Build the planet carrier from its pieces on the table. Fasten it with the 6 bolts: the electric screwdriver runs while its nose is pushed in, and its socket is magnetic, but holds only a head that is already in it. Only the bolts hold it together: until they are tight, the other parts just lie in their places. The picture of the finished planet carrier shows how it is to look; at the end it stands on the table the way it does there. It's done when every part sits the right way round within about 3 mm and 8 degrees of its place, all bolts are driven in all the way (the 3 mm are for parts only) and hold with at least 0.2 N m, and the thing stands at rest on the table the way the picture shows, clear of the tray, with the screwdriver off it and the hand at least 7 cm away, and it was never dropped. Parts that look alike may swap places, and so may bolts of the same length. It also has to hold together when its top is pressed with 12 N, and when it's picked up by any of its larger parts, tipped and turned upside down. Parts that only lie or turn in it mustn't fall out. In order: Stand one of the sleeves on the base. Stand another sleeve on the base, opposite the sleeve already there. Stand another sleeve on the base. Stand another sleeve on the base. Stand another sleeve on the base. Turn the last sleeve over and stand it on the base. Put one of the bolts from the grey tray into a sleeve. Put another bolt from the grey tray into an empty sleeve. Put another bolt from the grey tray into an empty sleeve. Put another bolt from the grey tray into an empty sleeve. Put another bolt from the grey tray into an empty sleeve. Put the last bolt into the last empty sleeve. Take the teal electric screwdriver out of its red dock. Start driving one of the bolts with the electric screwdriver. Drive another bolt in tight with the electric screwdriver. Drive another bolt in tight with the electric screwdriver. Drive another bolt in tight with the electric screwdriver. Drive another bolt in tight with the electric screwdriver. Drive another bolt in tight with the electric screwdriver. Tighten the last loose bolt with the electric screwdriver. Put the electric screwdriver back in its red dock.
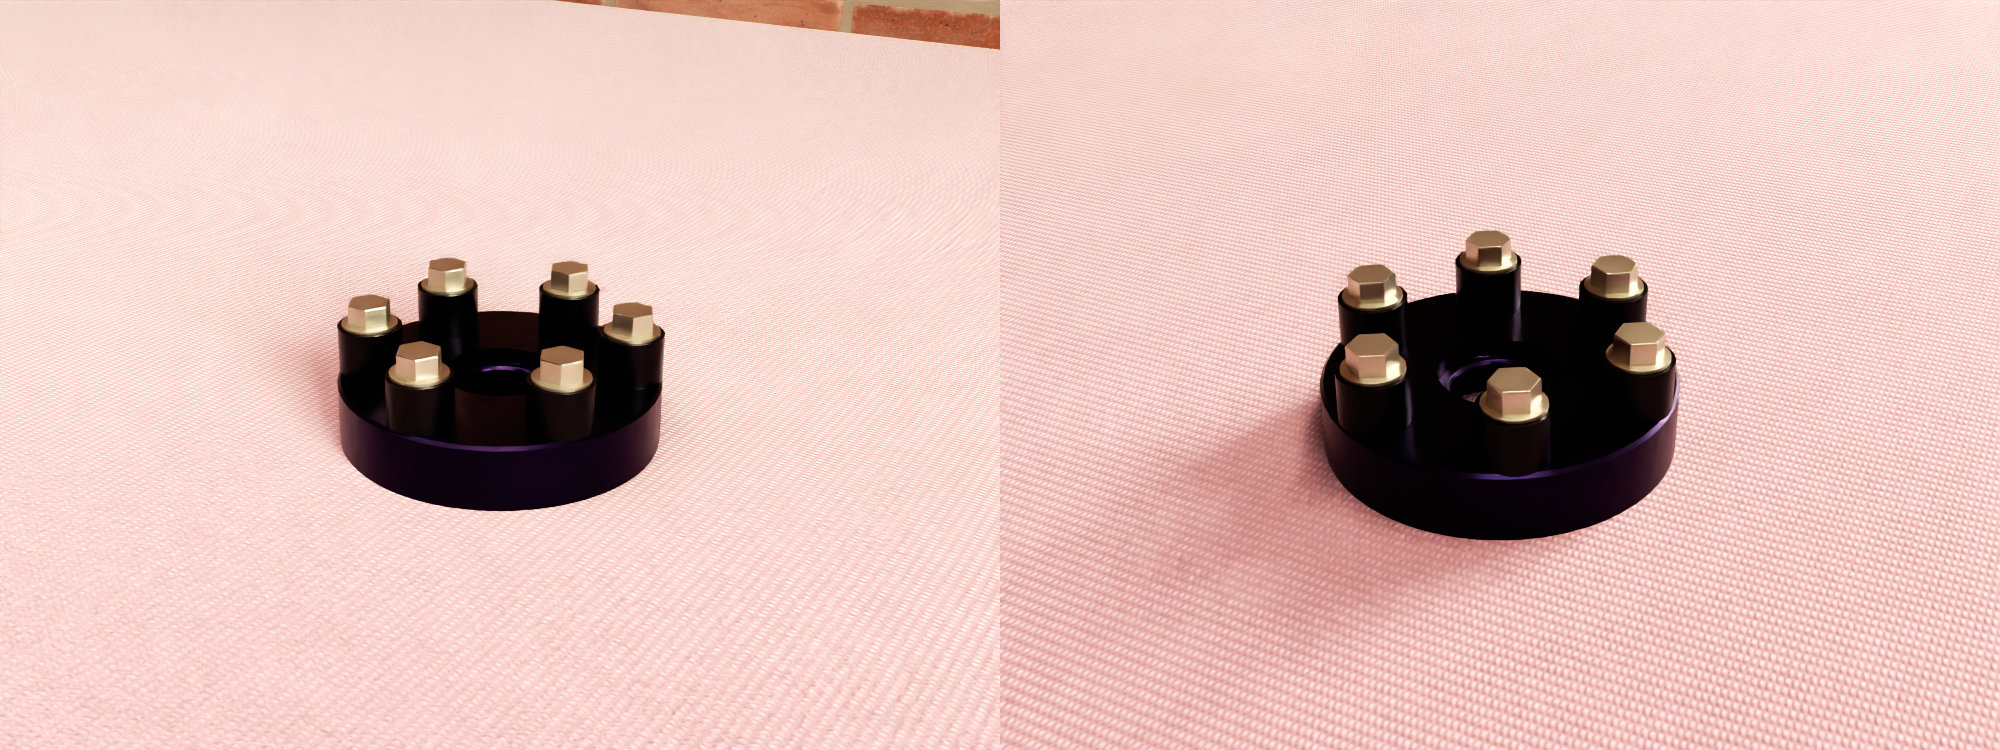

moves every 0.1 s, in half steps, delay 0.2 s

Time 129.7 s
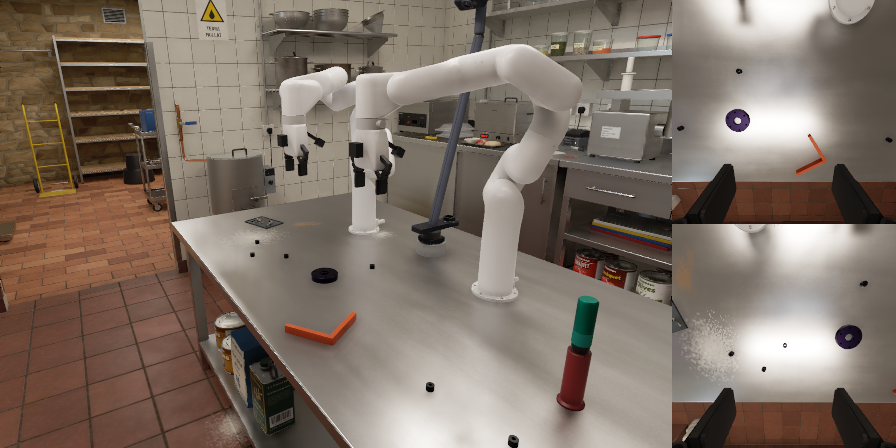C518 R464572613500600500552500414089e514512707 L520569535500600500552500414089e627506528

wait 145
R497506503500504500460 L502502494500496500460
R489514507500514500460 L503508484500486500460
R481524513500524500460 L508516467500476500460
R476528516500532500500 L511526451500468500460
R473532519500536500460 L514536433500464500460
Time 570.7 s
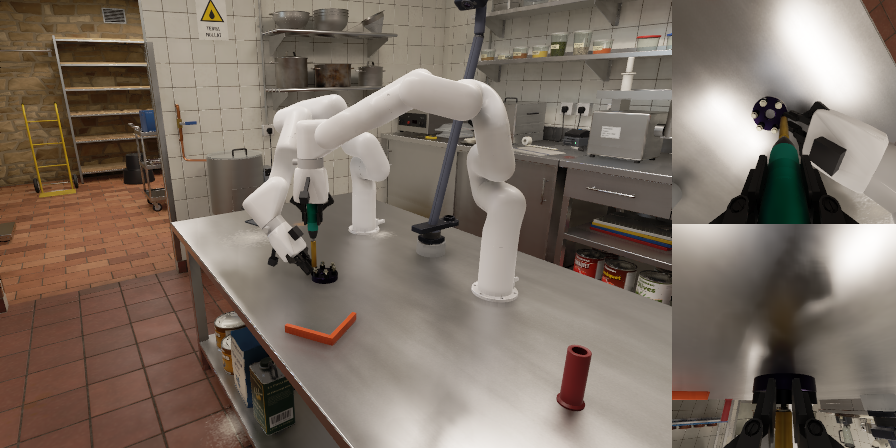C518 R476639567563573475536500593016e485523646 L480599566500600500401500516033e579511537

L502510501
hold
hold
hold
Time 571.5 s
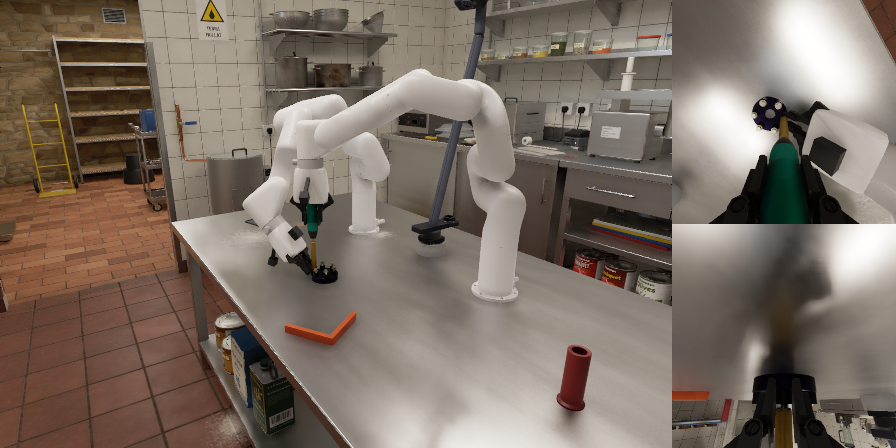C518 R476639567563573475536500593016e485523646 L480599566500600500401500516033e579511537

hold
hold
hold
hold
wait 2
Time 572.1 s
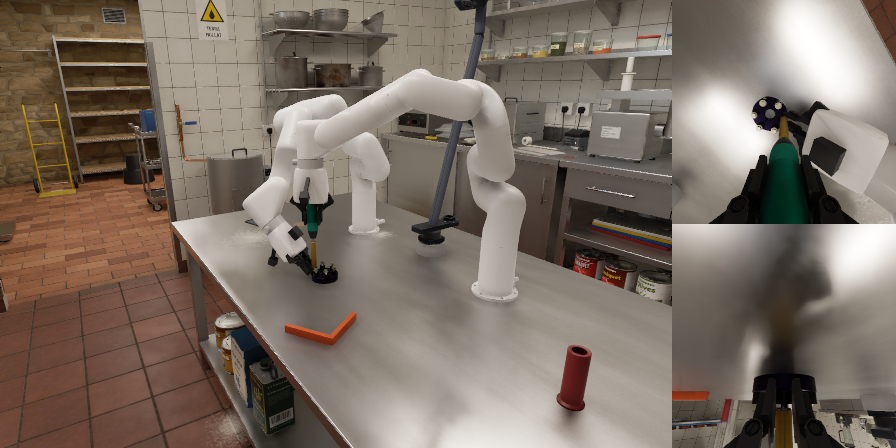C518 R476639567563573475536500593016e485523646 L480599566500600500401500516033e579511537

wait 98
R499500502
hold
hold
hold
hold
hold
hold
hold
hold
hold
hold
hold
hold
hold
hold
L500500500
L496488501
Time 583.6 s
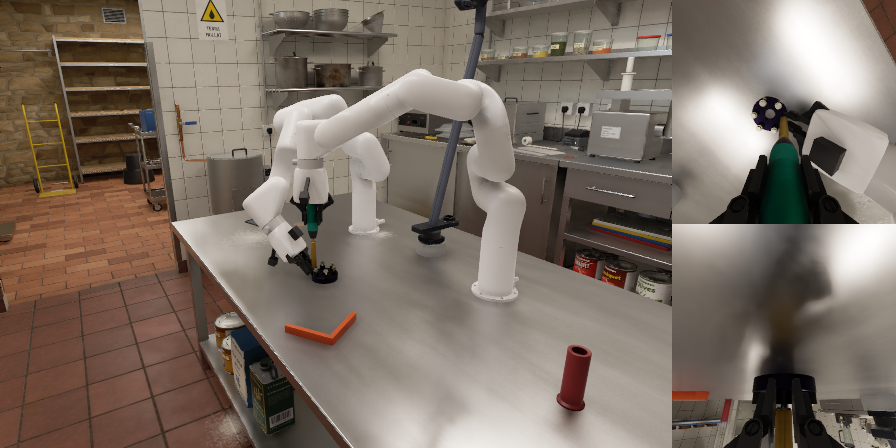C518 R476639567563573475536500593016e485523646 L480599566500600500401500516033e579511537

L499478504
L504468507
L517468520
L531480530
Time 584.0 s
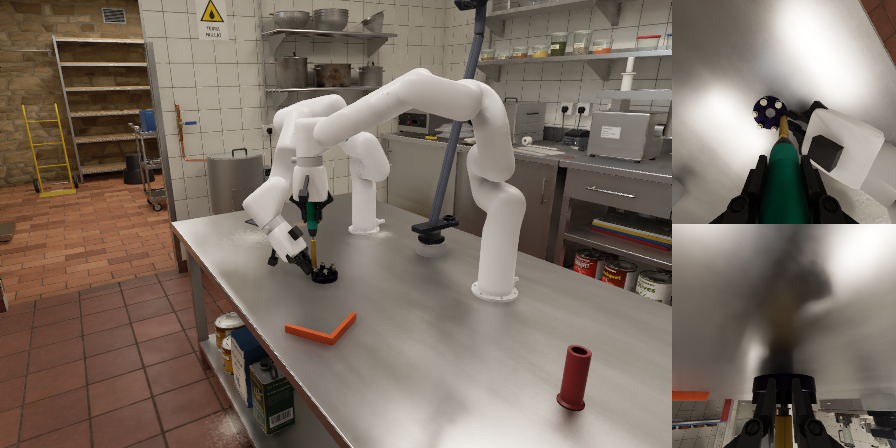C518 R476639568563573475536500593016e485523646 L479596567501600500401501516033e579511537

L534488531
L527492523498500501500
L514496510
L506496506500500500500
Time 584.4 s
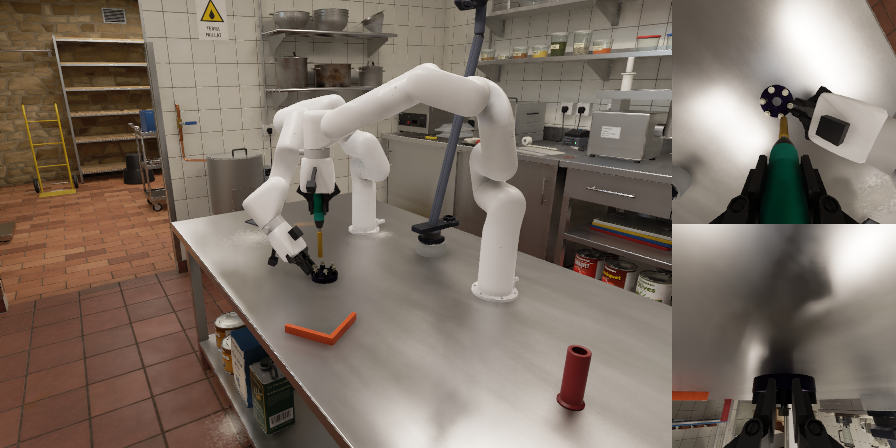C518 R476639568563573475536500593016e485523646 L485593573500600499401500516033e584509538

hold
hold
hold
hold
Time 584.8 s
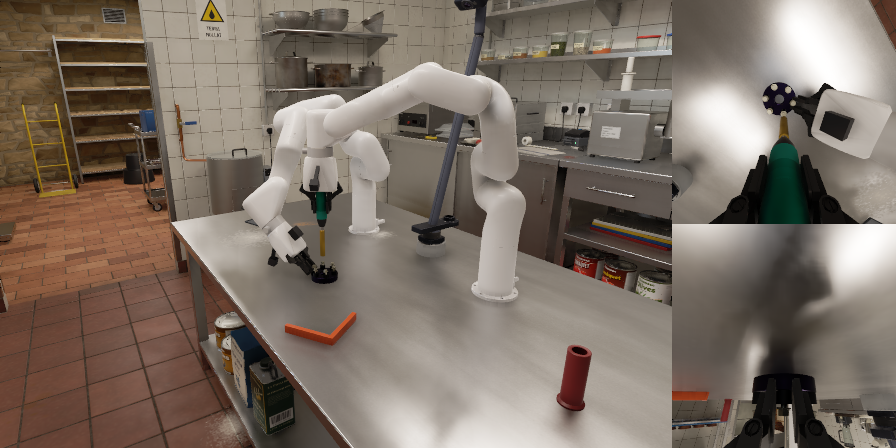C518 R476639568563573475536500593016e485523646 L486592574500600499401500516033e585508538

hold
hold
hold
hold
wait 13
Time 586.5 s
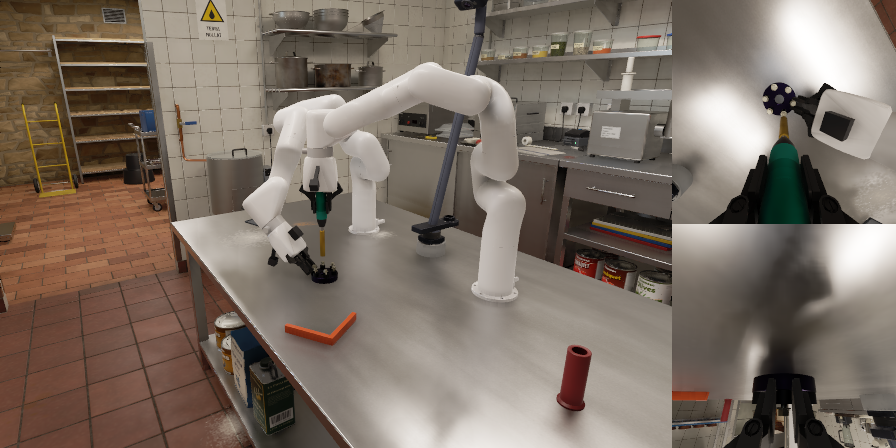C518 R476639568563573475536500593016e485523646 L486592573500600499401500516033e585508538

hold
hold
hold
hold
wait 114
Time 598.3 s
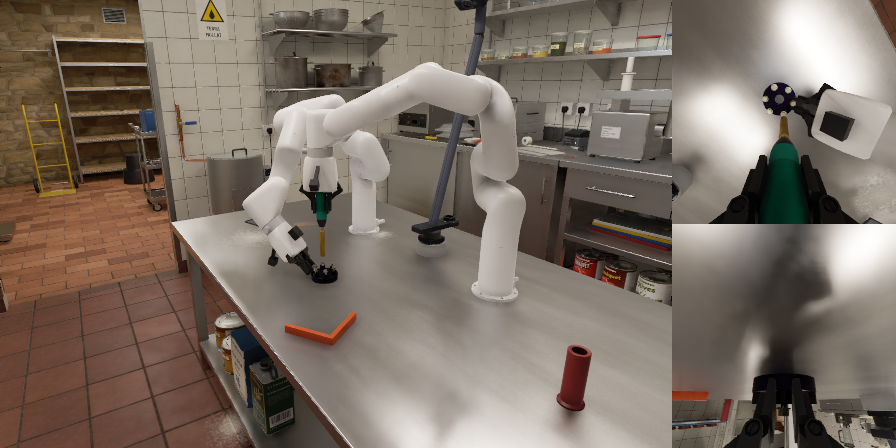C518 R476639568563573476536500593016e485523646 L486592573500600499401500516033e585508538

hold
hold
hold
hold
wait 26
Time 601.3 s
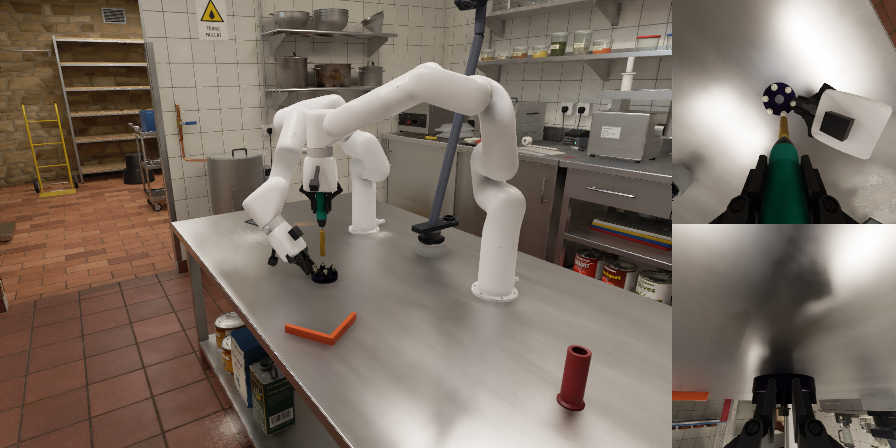C518 R476639568563573476536500593016e485523646 L486592573500600499401500516033e585508538

hold
hold
hold
hold
hold
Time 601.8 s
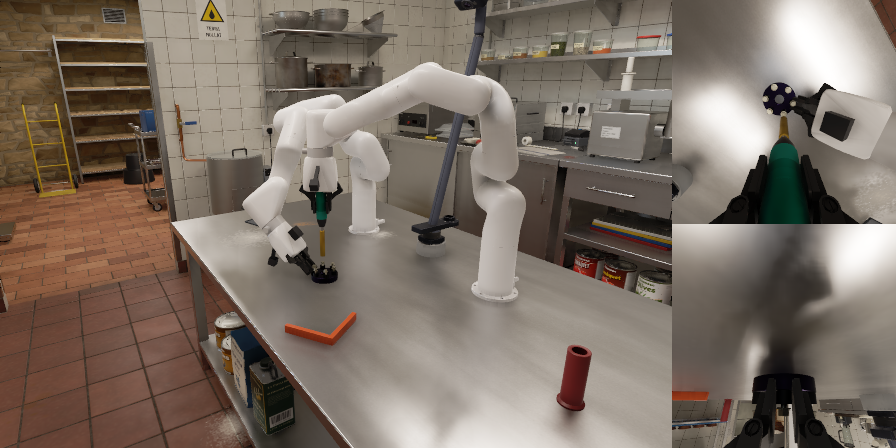C518 R476639568563573476536500593016e485523646 L486592573500600499401500516033e585508538

hold
hold
hold
hold
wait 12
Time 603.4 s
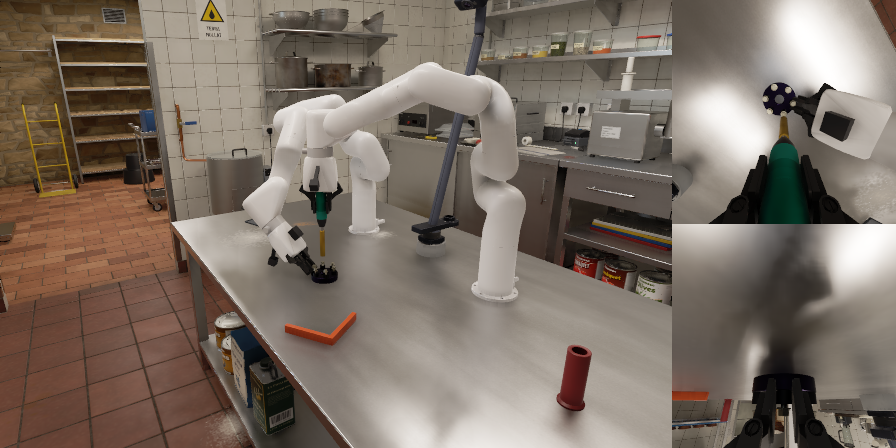C518 R476639568563573476536500593016e485523646 L486592573500600499401500516033e585508538

hold
hold
hold
hold
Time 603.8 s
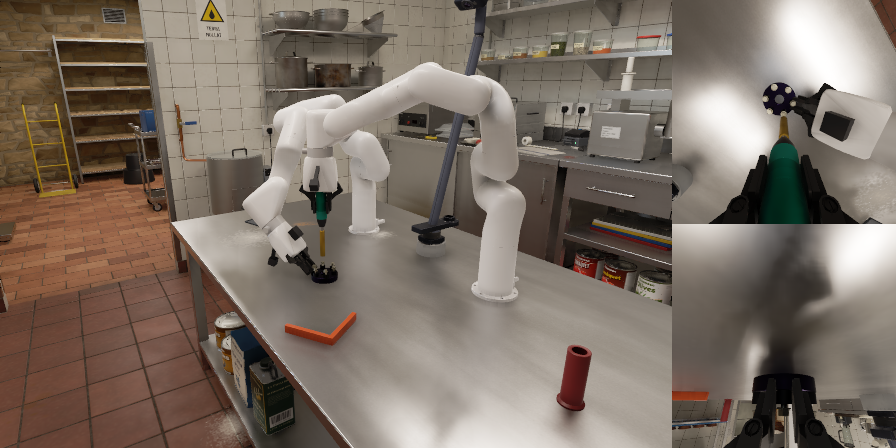C518 R476639568563573476536500593016e485523646 L486592573500600499401500516033e585508538

hold
hold
hold
hold
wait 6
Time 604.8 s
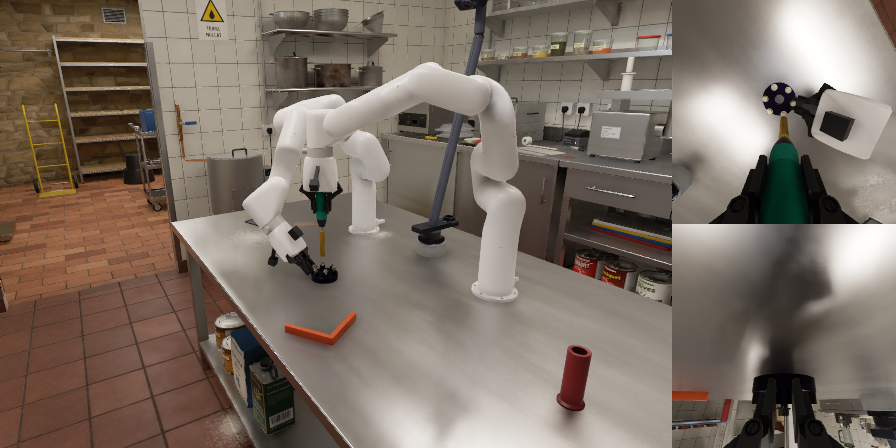C518 R476639568563573476536500593016e485523646 L486592573500600499401500516033e585508538

hold
hold
hold
hold
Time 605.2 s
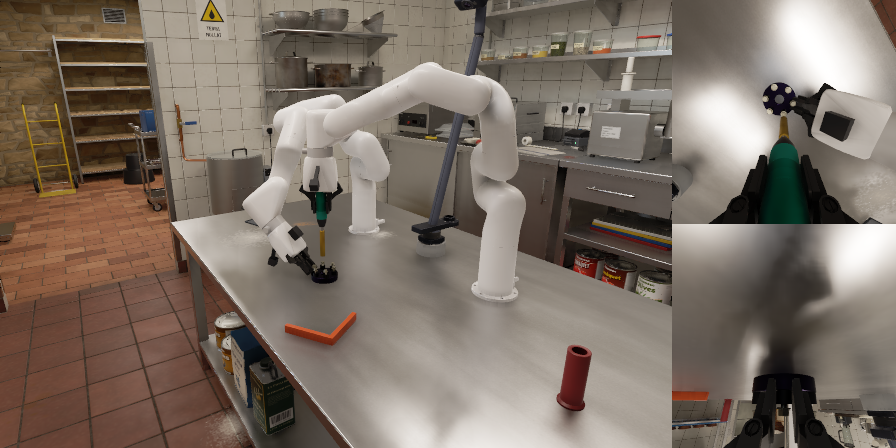C518 R476639568563573476536500593016e485523646 L486592573500600499401500516033e585508538

hold
hold
hold
hold
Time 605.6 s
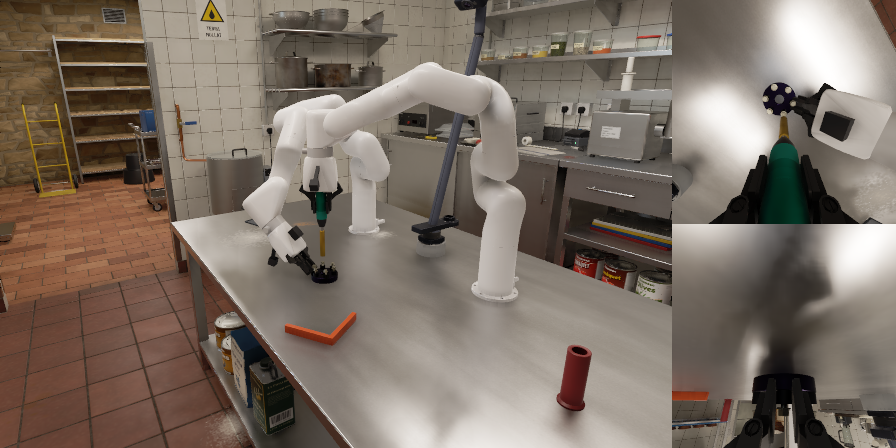C518 R476639568563573476536500593016e485523646 L486592573500600499401500516033e585508538

hold
hold
hold
hold
